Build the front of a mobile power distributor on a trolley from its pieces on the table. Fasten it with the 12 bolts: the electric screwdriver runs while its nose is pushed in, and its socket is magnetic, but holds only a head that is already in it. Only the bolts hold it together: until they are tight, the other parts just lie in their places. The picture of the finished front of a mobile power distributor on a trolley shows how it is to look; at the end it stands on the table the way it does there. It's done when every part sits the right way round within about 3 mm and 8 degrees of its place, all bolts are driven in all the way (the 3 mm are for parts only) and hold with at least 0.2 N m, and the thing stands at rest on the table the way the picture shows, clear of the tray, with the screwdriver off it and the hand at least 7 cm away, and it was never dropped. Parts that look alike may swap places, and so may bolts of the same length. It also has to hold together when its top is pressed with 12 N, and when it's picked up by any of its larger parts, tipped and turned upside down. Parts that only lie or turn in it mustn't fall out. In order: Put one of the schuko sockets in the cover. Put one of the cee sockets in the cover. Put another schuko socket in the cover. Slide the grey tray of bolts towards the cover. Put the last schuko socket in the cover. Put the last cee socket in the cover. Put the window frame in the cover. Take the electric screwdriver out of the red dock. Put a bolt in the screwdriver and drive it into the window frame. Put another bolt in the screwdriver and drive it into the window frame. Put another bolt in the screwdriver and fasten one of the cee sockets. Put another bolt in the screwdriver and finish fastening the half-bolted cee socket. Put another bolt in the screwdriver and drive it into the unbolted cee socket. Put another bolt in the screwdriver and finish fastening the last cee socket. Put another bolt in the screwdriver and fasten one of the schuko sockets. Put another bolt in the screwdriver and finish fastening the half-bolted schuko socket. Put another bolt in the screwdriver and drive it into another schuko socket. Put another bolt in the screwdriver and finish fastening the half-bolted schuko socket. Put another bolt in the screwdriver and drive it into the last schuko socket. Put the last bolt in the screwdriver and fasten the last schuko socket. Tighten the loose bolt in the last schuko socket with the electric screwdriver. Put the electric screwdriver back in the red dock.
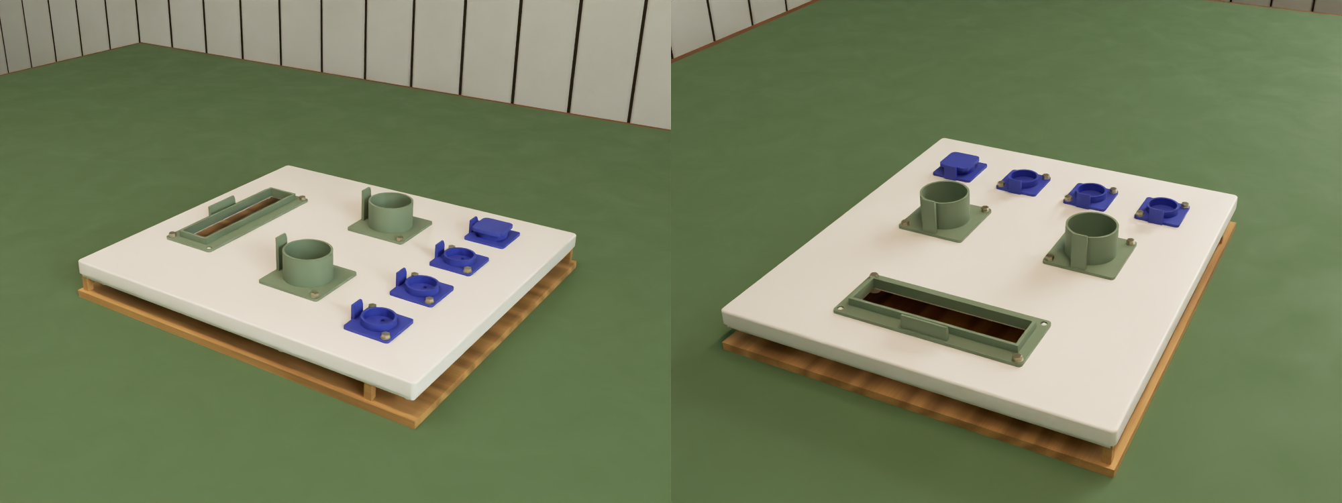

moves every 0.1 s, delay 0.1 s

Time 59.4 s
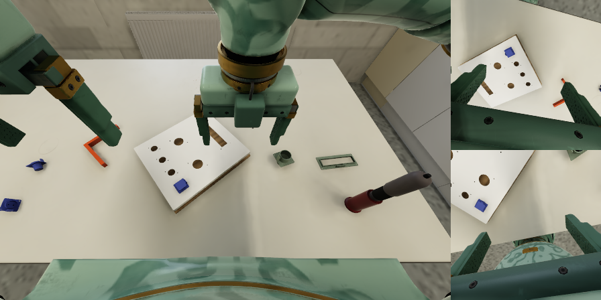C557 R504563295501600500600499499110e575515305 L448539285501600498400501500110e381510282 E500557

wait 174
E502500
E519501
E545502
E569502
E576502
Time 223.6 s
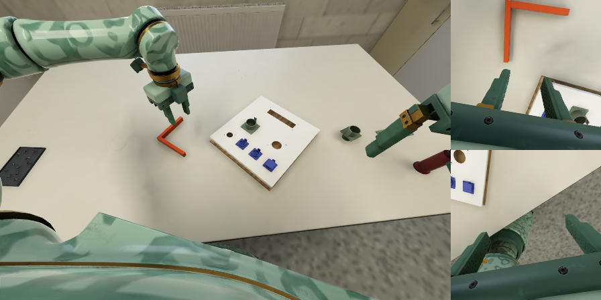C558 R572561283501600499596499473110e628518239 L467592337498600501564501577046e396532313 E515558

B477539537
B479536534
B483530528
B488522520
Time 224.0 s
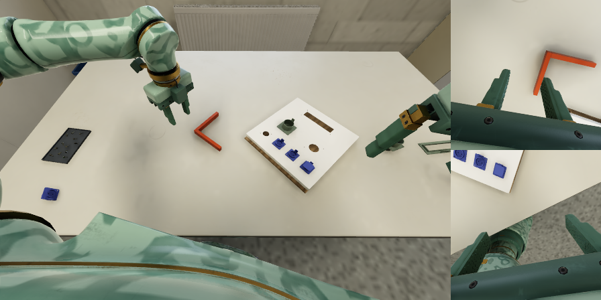C558 R572561283501600499596499473110e629518239 L468592337498600501564500577046e396533313 E515558

B493512511
B497507506
B497511509
B494520517
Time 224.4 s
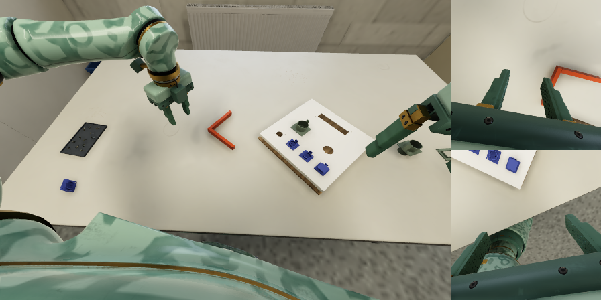C558 R572562283500600499596499473110e627518239 L467592337498600501564501577046e394532313 E515558

B490530526
B488538532
B487542536
B486544537
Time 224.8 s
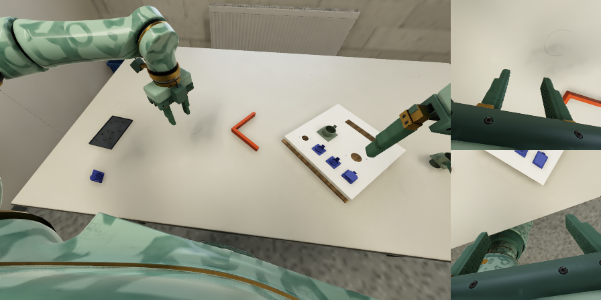C558 R572561283501600499596499473110e628518239 L467592337498600501564501577046e396532313 E515558

B486543536
B488538533
B491531526
B493522518
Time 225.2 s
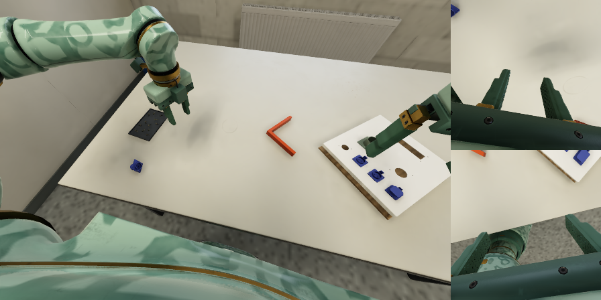C558 R572561283501600499596499473110e629518239 L468592337498600501564500577046e396533313 E515558

B497511509
hold
hold
hold
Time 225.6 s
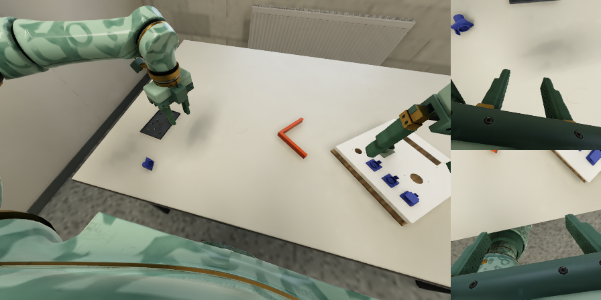C558 R572561283501600499596499473110e628518239 L467592337498600501564501577046e395532313 E515558

hold
hold
hold
hold
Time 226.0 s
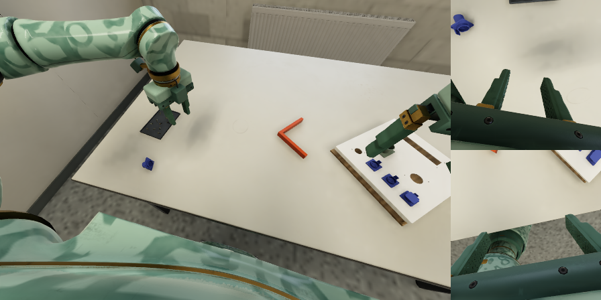C558 R572561283501600499596499473110e628518239 L467592337498600501564501577046e396532313 E515558

hold
hold
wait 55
L498500501500500500540
L491502507500500500540
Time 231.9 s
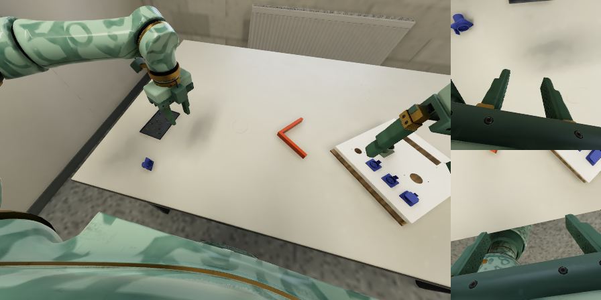C558 R572561283501600499596499473110e628518239 L467592337498600501564501577051e396532313 E515558

L483505514500500500539
L474509521
L468512526
L463512530
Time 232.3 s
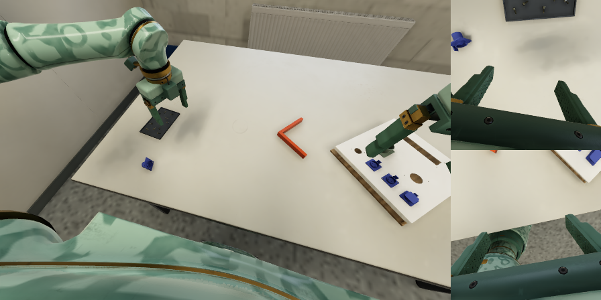C558 R572561283501600499596499473110e628518239 L457596346498600500564501576090e391534310 E515558

L461512533
L461511534
L461511533501500500500
L462510531
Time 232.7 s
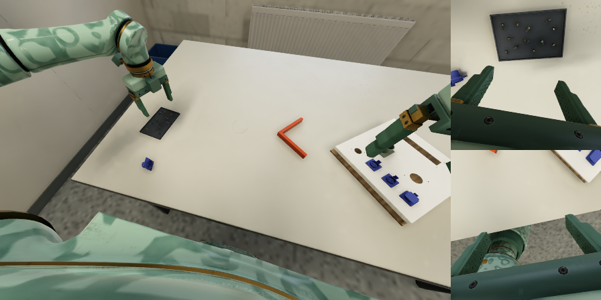C558 R572561283501600499596499473110e628518239 L440601361498600500564501576090e389536308 E515558

L466510528
L472510523
L479509517
L489504509
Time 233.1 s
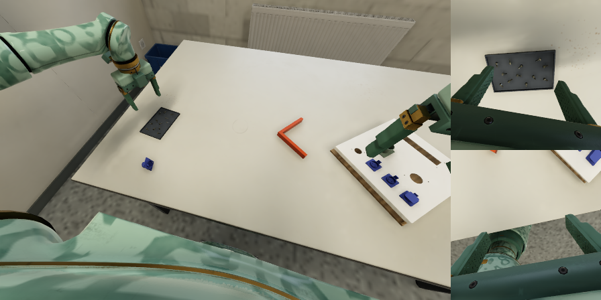C558 R572561283501600499596499473110e628518239 L427605371498600500564501576090e390537309 E515558

L497501503
hold
hold
hold
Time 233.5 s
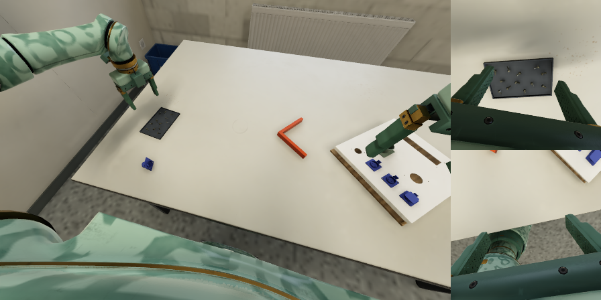C558 R572561283501600499596499473110e628518239 L427606372498600501564500576090e390538309 E515558

hold
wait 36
L498502499500497500460
L494510497500492500460
L491519496500487500462
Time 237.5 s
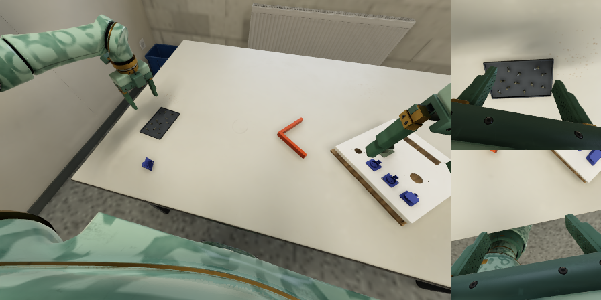C558 R572561283501600499596499473110e628518239 L426608371498600501560501580051e390539309 E515558

L490524496500485500500
L491526496500485500500
L493525496501488500500
L495521497501492500500
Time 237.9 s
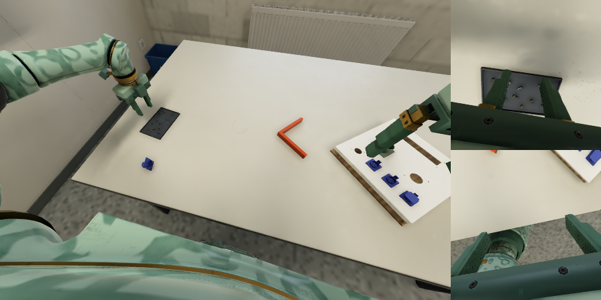C558 R572561283501600499596499473110e628518239 L422619371498600501542500591043e389544308 E515558

L497516499500496500500
L499512500
L499509500
L500507499
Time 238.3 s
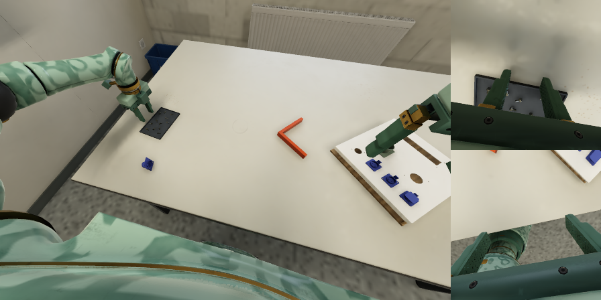C558 R572561283501600499596499473110e628518239 L421625371498600500539501592043e390546308 E515558

L500506499
L500504500
hold
hold
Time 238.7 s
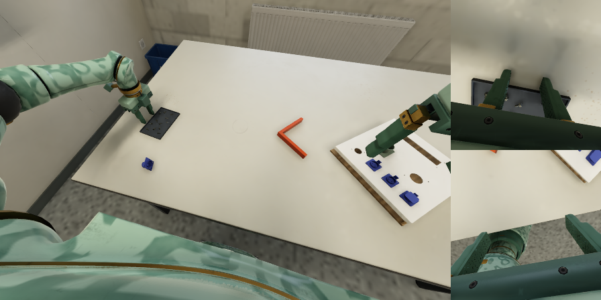C558 R572561283501600499596499473110e628518239 L421627371498600500539500592043e390547308 E515558

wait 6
L501500499
L503500498
L505499497
L506499496
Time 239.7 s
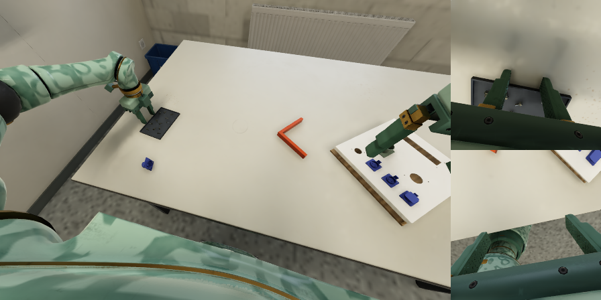C558 R572561283501600499596499473110e628518239 L422627370498600501539500592043e390547308 E515558

L509499496
L513499494
L518500492500500499500e501497502
L520500491
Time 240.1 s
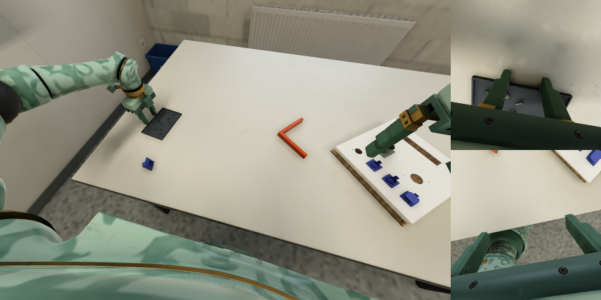C558 R572561283501600499596499473110e628518239 L426627369496600502538500592043e390546308 E515558

L524500490
L525500490
L527499489
L527499489
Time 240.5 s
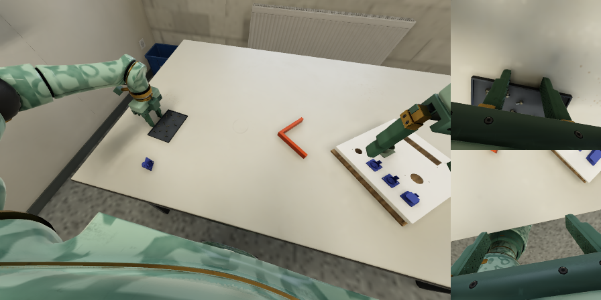C558 R572561283501600499596499473110e628518239 L434627365497600501538500592043e391546309 E515558

L527499489
L527499489
L527499488
L527499488
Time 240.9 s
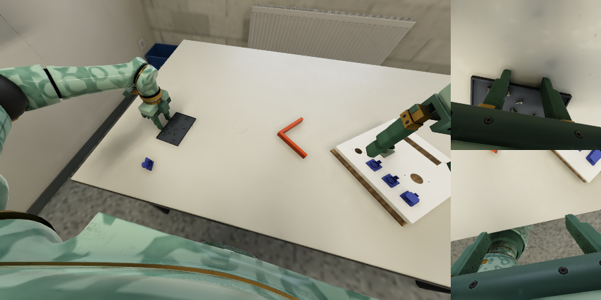C558 R572561283501600499596499473110e628517239 L443626361497600502538500592043e393547310 E515558

L527500489
L528500488
L528501488
L526500488
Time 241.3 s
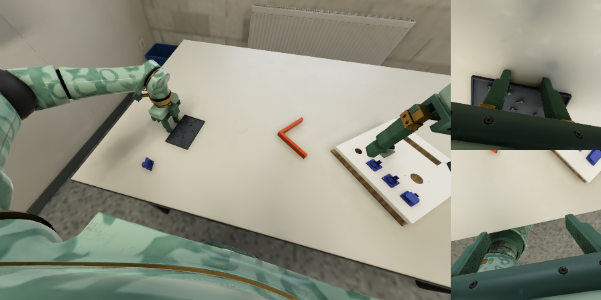C558 R572561283501600499596499473110e628518239 L452626357497600502538500592044e397548312 E515558

L524501489
L522500490
L521500491
L519500492
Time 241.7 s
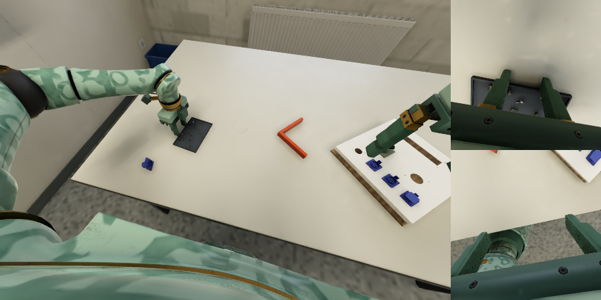C558 R572561283501600499596499473110e628518239 L459627354497600502538500592043e400549314 E515558

L517499493
L514499494
L510500495
hold
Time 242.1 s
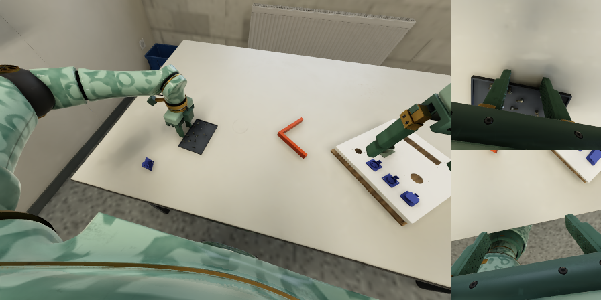C558 R572561283501600499596499473110e628518239 L463627353497600501538500592043e402549315 E515558

hold
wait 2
L503500498
hold
L503498498
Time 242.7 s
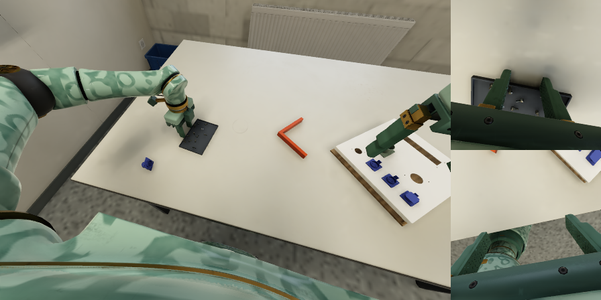C558 R572561283501600499596499473110e628518239 L464627353497600501538500592043e402549315 E515558

L503492499
L502486499499501499500
L502481499
L500483500
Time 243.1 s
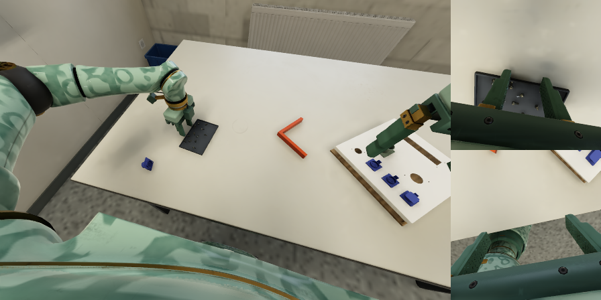C558 R572561283501600499596499473110e628517239 L464622352498600500539500592043e401547315 E515558

L499491500
L500497500
hold
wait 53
L499498499500500500526
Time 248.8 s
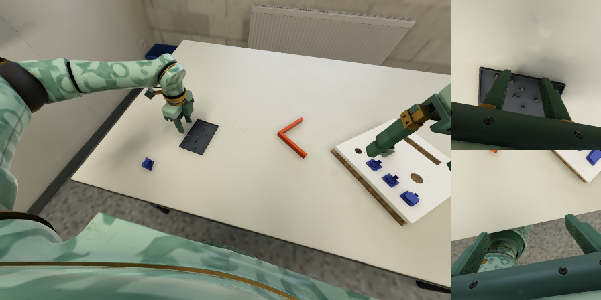C558 R572561283501600499596499473110e628518239 L464619353498600500539500592043e401546315 E515558

L497492496
L493484493
L488477489
L484473485
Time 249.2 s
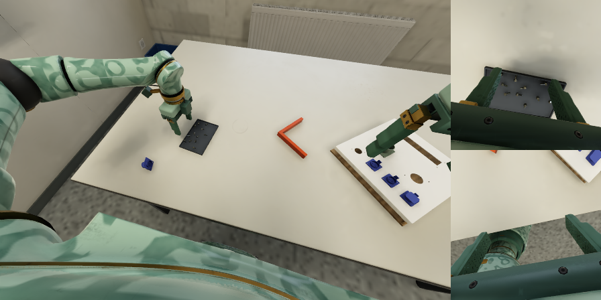C558 R572561283501600499596499473110e628518239 L462615350498600500539500592069e396543313 E515558

L478473480500500500500
L473475476
L468480474
L466486473
